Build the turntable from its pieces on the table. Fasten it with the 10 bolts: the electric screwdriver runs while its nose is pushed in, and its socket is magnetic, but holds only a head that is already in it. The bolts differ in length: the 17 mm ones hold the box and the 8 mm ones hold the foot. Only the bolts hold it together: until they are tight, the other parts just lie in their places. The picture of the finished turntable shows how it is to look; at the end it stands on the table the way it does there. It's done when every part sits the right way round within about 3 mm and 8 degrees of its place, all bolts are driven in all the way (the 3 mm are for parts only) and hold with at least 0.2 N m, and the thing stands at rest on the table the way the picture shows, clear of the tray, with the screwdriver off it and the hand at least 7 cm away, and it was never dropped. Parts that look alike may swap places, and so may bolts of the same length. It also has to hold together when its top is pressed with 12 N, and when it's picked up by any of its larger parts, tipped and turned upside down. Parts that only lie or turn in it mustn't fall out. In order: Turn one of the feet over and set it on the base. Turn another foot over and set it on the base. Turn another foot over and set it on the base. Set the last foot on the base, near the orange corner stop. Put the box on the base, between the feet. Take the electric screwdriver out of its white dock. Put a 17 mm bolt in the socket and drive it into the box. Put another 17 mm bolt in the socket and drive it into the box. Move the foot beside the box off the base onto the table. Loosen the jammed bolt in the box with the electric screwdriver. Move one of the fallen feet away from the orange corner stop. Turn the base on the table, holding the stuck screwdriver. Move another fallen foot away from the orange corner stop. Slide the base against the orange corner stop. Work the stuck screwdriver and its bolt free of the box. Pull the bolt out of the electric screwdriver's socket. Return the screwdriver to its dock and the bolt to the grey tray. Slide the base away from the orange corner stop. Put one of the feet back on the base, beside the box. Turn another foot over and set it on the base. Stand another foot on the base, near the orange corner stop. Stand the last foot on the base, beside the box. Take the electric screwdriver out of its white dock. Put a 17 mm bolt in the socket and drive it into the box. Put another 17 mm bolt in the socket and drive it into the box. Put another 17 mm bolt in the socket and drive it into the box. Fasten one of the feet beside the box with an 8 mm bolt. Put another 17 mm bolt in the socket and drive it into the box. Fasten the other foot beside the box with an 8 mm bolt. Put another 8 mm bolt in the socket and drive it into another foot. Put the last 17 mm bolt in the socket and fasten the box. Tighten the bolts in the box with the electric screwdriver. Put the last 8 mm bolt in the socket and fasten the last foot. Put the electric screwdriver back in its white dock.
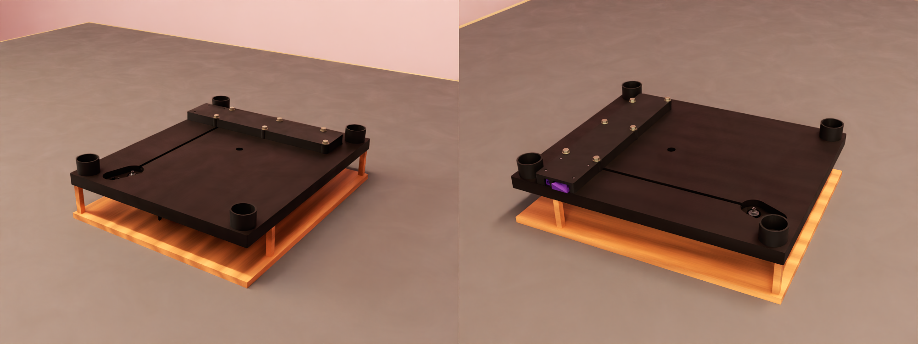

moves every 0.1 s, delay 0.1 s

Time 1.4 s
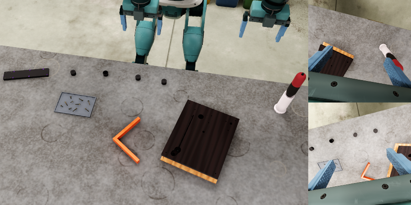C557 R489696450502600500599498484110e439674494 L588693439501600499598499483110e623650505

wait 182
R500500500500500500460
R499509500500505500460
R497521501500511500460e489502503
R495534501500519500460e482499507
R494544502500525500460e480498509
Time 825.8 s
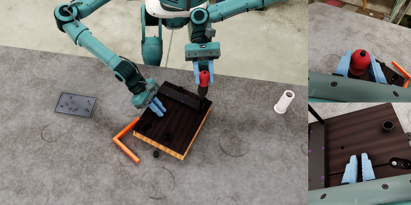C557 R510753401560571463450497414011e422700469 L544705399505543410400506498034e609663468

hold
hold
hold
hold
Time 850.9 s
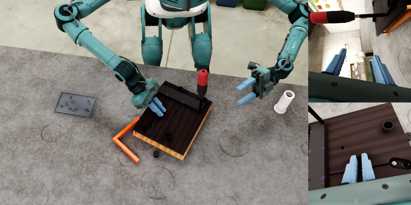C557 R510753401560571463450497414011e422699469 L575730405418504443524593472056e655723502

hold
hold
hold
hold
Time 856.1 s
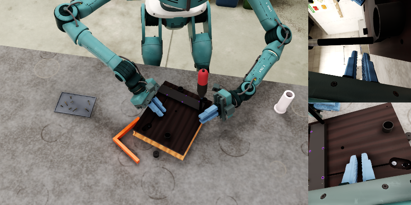C557 R510753401560571463450497414011e422699469 L542746390418503443524593472012e630736482

hold
hold
hold
hold
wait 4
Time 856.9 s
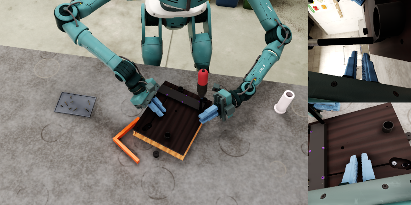C557 R510753401560571463450497414011e422699469 L542746390418503443524593472012e630736482

hold
hold
hold
hold
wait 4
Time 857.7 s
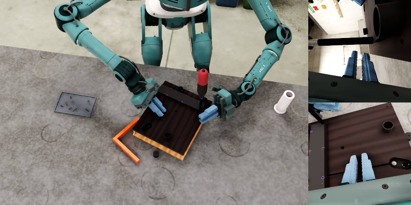C557 R510753401560571463450497414011e422699469 L542746390418503443524593472012e630736482

hold
hold
hold
hold
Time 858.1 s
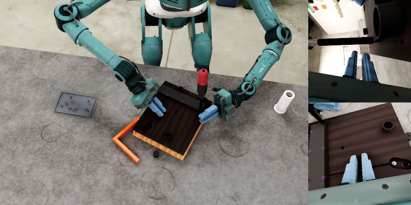C557 R510753401560571463450497414011e422699469 L542746390418503443524593472012e630736482

hold
hold
hold
hold
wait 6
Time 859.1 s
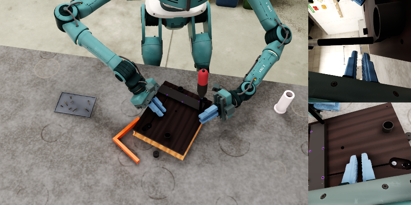C557 R510753401560571463450497414011e422699469 L542746390418503443524593472012e630736482

hold
hold
hold
hold
hold
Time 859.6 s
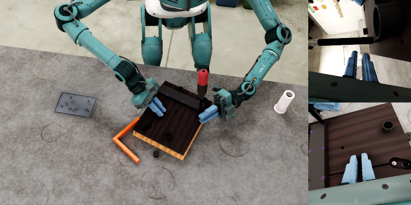C557 R510753402560571463450497414011e422699469 L542746390418503443524593472012e630736482

hold
hold
hold
hold
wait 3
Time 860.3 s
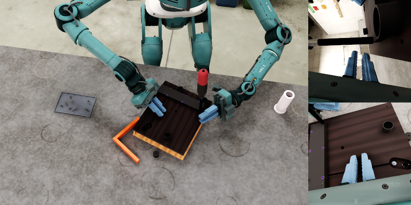C557 R510753402560571463450497414011e422699469 L542746390418503443524593472012e630736482

hold
hold
hold
hold
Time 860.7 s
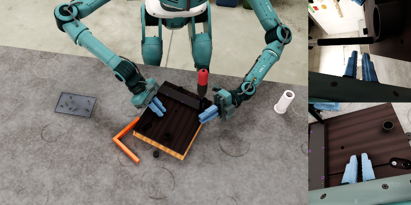C557 R510753402560571463450497414011e422699469 L542746390418503443524593472012e630736482

hold
hold
hold
hold
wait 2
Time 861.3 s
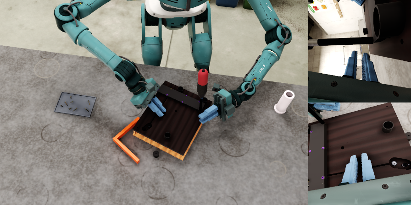C557 R510753402560571463450497414011e422699469 L542746390418503443524593472012e630736482

hold
hold
hold
hold
hold
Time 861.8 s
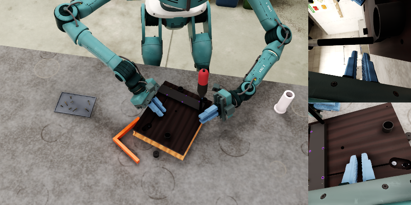C557 R510753402560571463450497414011e422699469 L542746390418503443524593472012e630736482

hold
hold
hold
hold
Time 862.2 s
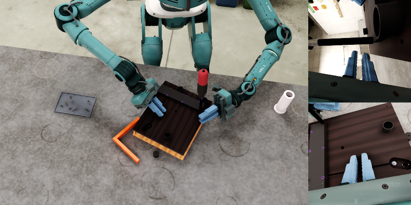C557 R510753402560571463450497414011e422699469 L542746390418503443524593472012e630736482

hold
hold
hold
hold
hold
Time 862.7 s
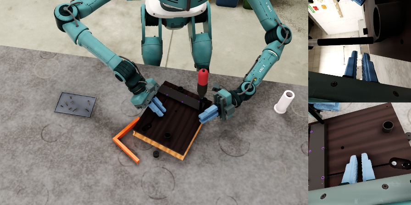C557 R510753402560571463450497414011e422699469 L542746390418503443524593472012e630736482

hold
hold
hold
hold
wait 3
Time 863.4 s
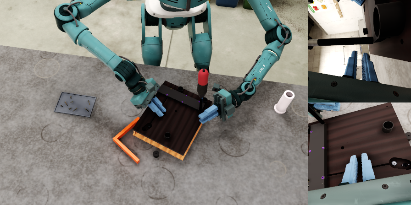C557 R510753402560571463450497414011e422699469 L542746390418503443524593472012e630736482

hold
hold
hold
hold
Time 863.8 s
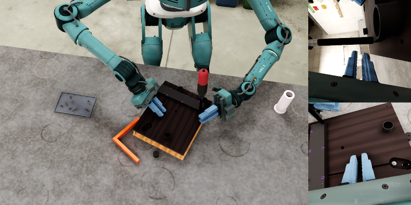C557 R510753402560571463450497414011e422699469 L542746390418503443524593472012e630736482

hold
hold
hold
hold
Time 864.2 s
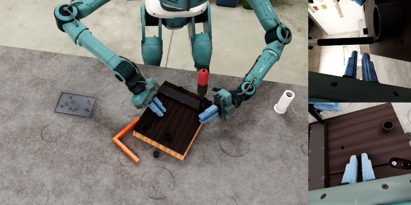C557 R510753402560571463450497414011e422699469 L542746390418503443524593472012e630736482

hold
hold
hold
hold
hold
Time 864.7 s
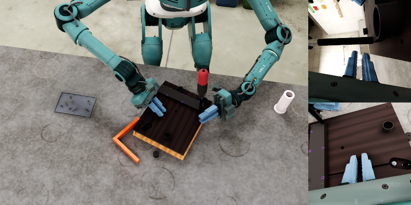C557 R510753402560571463450497414011e422699469 L542746390418503443524593472012e630736482

hold
hold
hold
hold
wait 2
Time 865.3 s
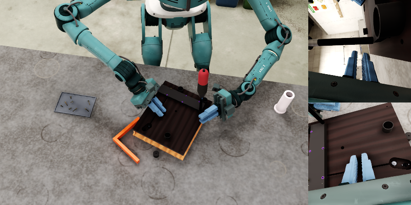C557 R510753402560571463450497414011e422699469 L542746390418503443524593472012e630736482

hold
hold
hold
hold
hold
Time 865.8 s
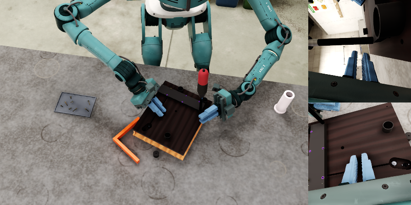C557 R510753402560571463450497414011e422699469 L542746390418503443524593472012e630736482

hold
hold
hold
hold
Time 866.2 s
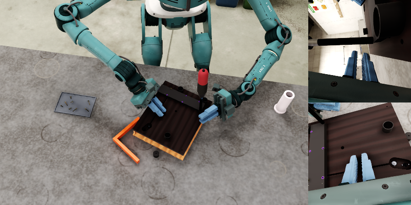C557 R510753402560571463450497414011e422699469 L542746390418503443524593472012e630736482

hold
hold
hold
hold
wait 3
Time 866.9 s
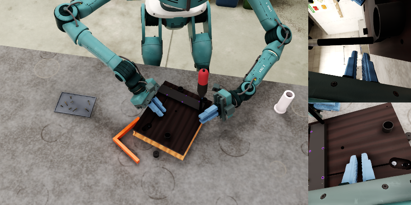C557 R510753402560571463450497414011e422699469 L542746390418503443524593472012e630736482

hold
hold
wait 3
L502502501
L508502505
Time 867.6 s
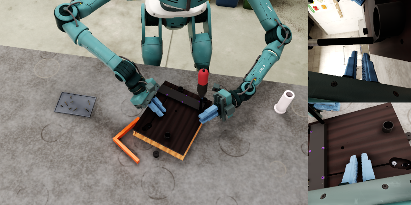C557 R510753402560571463450497414011e422699469 L542746390418503443523593472012e630736482

L513502508
L514501510
L514501510
L515500509
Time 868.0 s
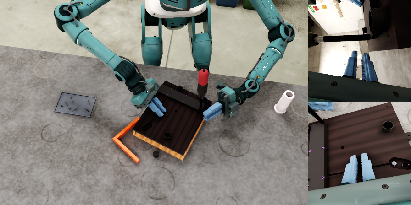C557 R510753402560571463450497414011e422699469 L548746394418504443524593472012e636736487

L516497508
L518494507
L519491507
L520487507
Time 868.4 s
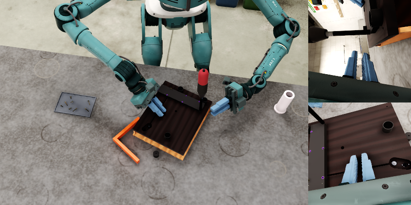C557 R510753402560571463450497414011e422699469 L555744398418504443524593472012e643733492

L520485506
L520486506
L520487506
L521486506
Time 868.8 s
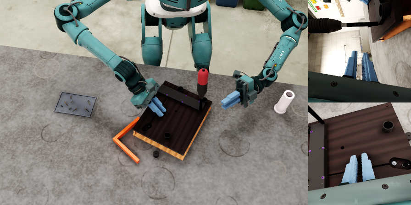C557 R510753402560571463450497414011e422699469 L564737402418504443524593472012e650727497

L521487505
L519488505
L514491504
L506496501
